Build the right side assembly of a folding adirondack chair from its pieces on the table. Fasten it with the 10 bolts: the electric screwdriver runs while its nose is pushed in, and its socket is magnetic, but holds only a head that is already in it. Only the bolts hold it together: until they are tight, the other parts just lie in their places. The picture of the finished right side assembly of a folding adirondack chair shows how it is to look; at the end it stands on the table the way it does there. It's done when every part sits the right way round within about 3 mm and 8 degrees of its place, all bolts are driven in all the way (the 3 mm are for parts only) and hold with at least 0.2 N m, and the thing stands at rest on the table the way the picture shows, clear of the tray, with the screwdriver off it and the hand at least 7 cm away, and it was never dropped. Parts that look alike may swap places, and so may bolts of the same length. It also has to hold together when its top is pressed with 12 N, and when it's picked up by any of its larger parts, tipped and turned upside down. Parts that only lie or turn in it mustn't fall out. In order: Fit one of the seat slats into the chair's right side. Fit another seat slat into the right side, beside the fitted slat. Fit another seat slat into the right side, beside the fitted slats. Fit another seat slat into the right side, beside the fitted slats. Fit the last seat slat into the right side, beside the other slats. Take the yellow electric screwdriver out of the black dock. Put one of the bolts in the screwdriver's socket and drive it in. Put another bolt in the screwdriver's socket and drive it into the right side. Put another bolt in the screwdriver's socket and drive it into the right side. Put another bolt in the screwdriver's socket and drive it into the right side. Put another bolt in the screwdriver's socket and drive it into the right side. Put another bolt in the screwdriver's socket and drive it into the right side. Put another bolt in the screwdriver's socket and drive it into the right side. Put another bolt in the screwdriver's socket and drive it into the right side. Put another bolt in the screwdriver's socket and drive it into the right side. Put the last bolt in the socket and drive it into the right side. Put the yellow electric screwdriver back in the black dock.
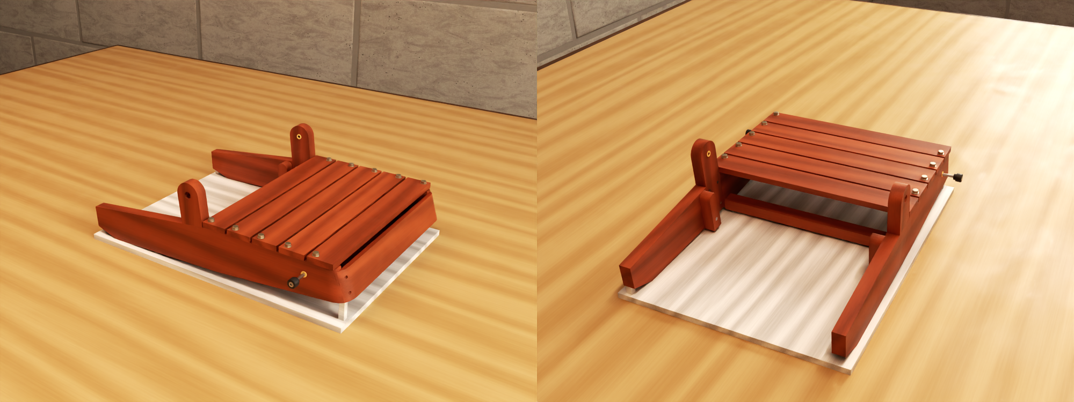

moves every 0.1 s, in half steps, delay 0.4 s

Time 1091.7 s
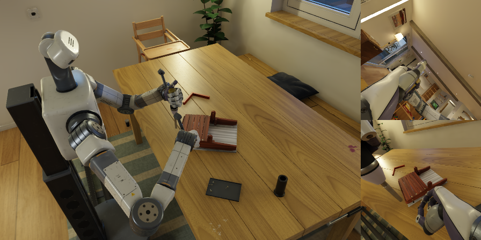C539 R486714476446570548579521558000t518541605i519554607m507545563r490543556l478542551e460686362 L473657476460476411410531532000t569407580i522451586m505456582r489459578l471454574e408719559

hold
hold
hold
hold
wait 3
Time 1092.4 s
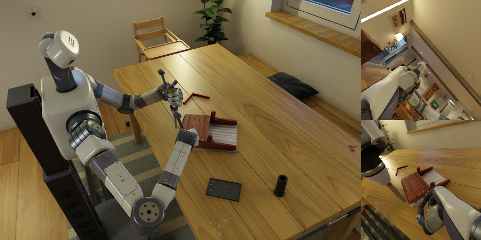C539 R485713477445569548577520560000t518541605i519554607m507545563r490543556l478542551e461686363 L473657476460476411410531532000t569407580i522451586m505456582r489459578l471454574e408719559

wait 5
R500500502501498504500
R500500502501496508500
R501500504502494514500
R499502506504492522500
R500504510505490530500
R500506510506488534500
R502506510506488535500
R500506510506486537500
